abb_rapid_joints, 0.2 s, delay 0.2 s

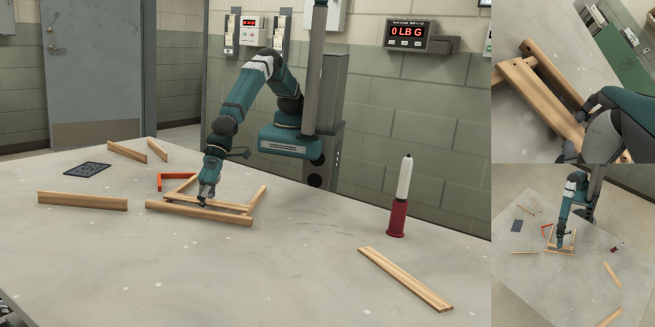R joints -86 53 74 16 -11, 100 713 16, 12 1 -99, -9 100 0, 19, tips 17 25 106, 17 71 107, 6 45 63. Torso joints 508. Base. Camera -397 1762 501, 33 -90 -29, -93 -36 6
MoveAbsJ [-86.2,53.0,73.6,15.6,-11.5], vmax, fine, tool0;
g_MoveTo 18.6;
Set_thumb [16.8,24.6,106.4];
Set_index [17.3,71.1,107.1];
Set_middle [6.4,45.3,62.5];
Set_torso [507.7];
Set_base [0.0,0.0,0.0];

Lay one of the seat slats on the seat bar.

MoveAbsJ [-86.0,53.1,73.6,15.6,-11.6], vmax, fine, tool0;
g_MoveTo 23.1;
Set_thumb [16.8,21.3,106.3];
Set_index [17.2,74.4,106.9];
Set_middle [6.4,45.3,62.4];
